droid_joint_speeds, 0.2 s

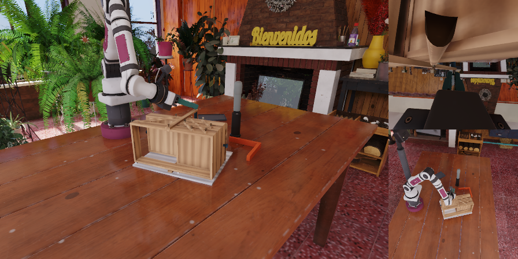R joints 17 37 115 43 87 6, 367 113 174, 9 91 -41, -99 13 6, 6. Camera 954 -446 395, -67 65 -36, 69 72 -1

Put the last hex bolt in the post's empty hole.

[0.00, 0.03, 0.00, 0.01, -0.01, -0.02, 1.00]
